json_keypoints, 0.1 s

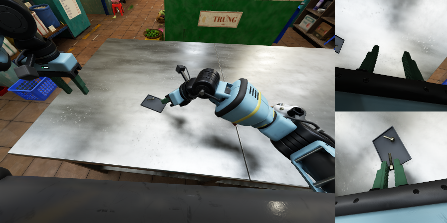R 551 28 62, 28 62 -73, 77 -60 -22, 13. L 489 333 171, 1 0 -100, -1 100 0, 49. Base. Camera 211 4 458, 57 3 -82, 5 -100 0
{"right": {"points": [517.3, -46.2, 149.5, 537.9, 38.5, 65.4, 563.5, 18.4, 58.0]}, "left": {"points": [488.1, 333.0, 290.7, 488.9, 367.8, 170.7, 489.5, 298.4, 170.7]}, "base": [0.0, 0.0, 0.000]}

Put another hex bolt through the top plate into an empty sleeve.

{"right": {"points": [512.8, -71.0, 158.0, 539.3, 10.0, 72.9, 552.7, -3.5, 66.6]}, "left": {"points": [488.0, 333.0, 290.8, 488.9, 367.6, 170.7, 489.5, 298.3, 170.8]}, "base": [-0.1, -0.2, 0.000]}
